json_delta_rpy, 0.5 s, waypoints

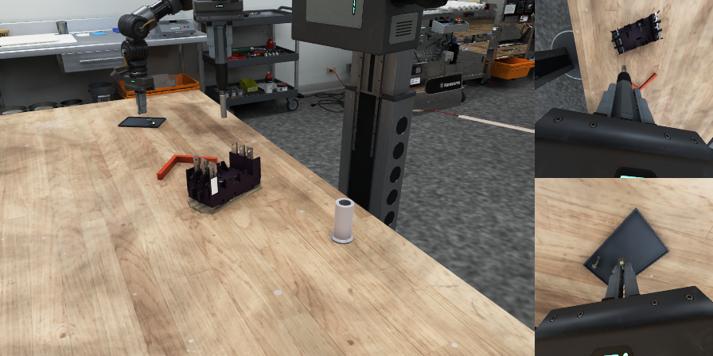R 485 -584 49, 4 6 -100, 24 -97 -5, 5. L 509 -12 337, 0 0 -100, 92 -39 0, 29. Base. Camera 1113 913 540, -56 -70 -44, -78 63 -1

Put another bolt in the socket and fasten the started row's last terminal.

{"right": {"position": {"x": 1.5, "y": 195.9, "z": 34.5}, "rotation": {"roll": 18.9, "pitch": -19.8, "yaw": 13.0}, "grip": 0.00}, "left": {"position": {"x": -0.1, "y": 0.1, "z": 1.4}, "rotation": {"roll": -0.1, "pitch": -0.1, "yaw": 0.0}, "grip": 0.00}}
